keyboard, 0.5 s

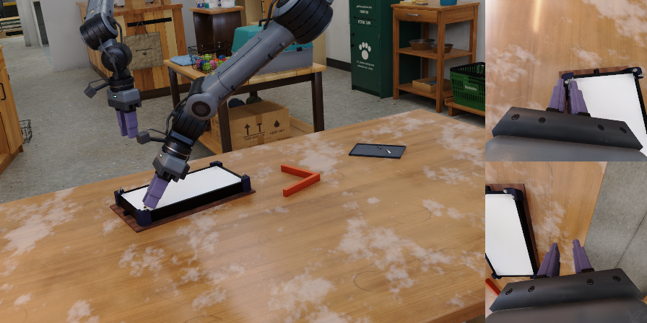R -356 433 1486, -1 100 0, -67 0 74, 28. L -266 520 1199, -54 82 -22, -30 6 95, 12. Base. Camera 583, -3 35 94, 100 10 0

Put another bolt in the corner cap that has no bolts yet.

L> a1 r62 w2 z2
